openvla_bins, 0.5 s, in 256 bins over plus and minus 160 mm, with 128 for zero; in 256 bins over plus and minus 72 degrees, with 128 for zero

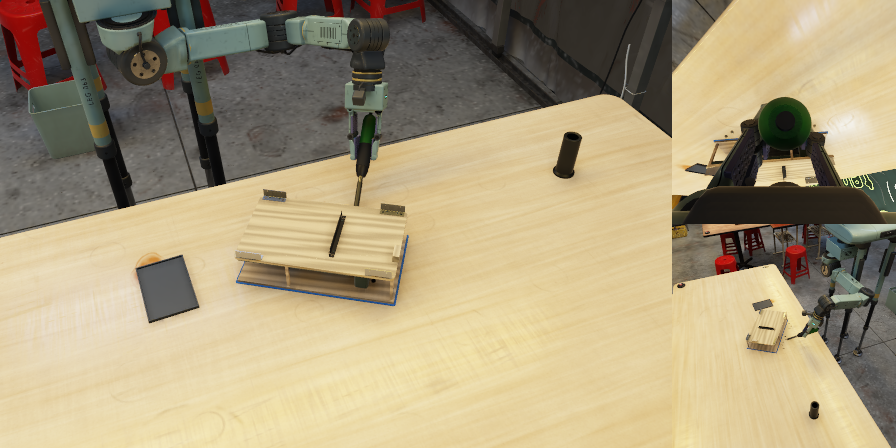R 64 -162 1441, -1 94 33, 96 10 -25, 30. Base. Camera 1713, -3 -73 -68

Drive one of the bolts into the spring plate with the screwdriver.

126 132 120 128 128 128 3 128 128 128
